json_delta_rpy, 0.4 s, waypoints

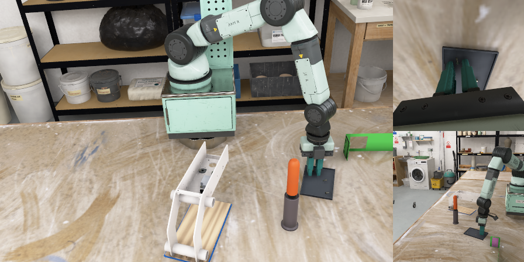R 259 373 775, 2 0 -100, 3 100 0, 16. Camera 1247 88 1579, -84 -8 -54, -4 100 -8

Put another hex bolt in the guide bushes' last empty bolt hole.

{"arm": {"position": {"x": -1.0, "y": 1.0, "z": 15.3}, "rotation": {"roll": 0.1, "pitch": 2.1, "yaw": 0.0}, "grip": 0.26}}
